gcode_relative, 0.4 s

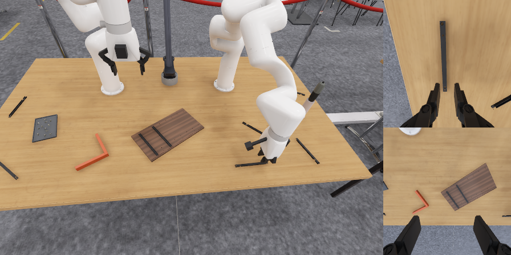R 359 -156 1079, 0 0 -100, 0 100 0, 89. L 605 374 821, 0 0 -100, -100 -2 0, 26. Camera 1005 -18 1514, -63 11 -77, 11 99 6

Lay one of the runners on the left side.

T2 G91 G1 X2.0 Y1.4 Z-19.6 A0.5 B0.3 C0.6 S25.9
